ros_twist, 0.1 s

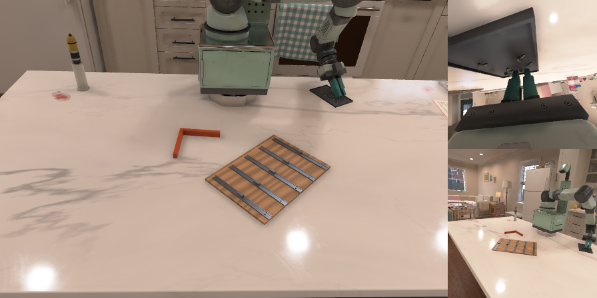R 17 425 23, 71 29 -64, -38 93 1, 11. Camera 1155 -93 649, -78 5 -62, 3 100 4

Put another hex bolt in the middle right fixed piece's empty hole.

twist: {linear: {x: 0.000, y: 0.000, z: 0.000}, angular: {x: 0.00, y: 0.00, z: 0.00}}
gripper: {position: 0.008}
